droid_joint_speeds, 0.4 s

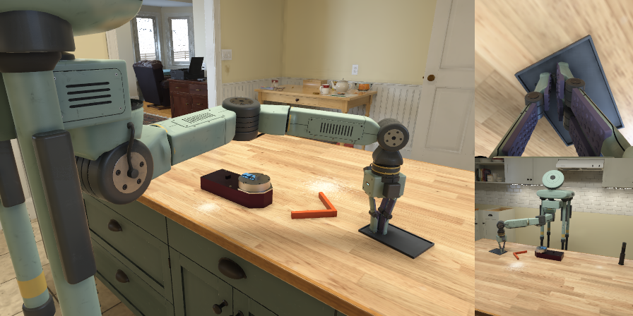R joints -10 94 98 71 83 84 -110, 795 -263 780, 0 0 -100, 77 -64 0, 6. Torso joints 617. Base. Camera 0 -513 1222, 69 65 -32, 69 -73 -1

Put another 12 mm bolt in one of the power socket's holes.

[-0.04, 0.04, -0.03, 0.04, -0.03, 0.04, 0.07, 1.00, 0.000, 0.000, 0.000, 0.000]
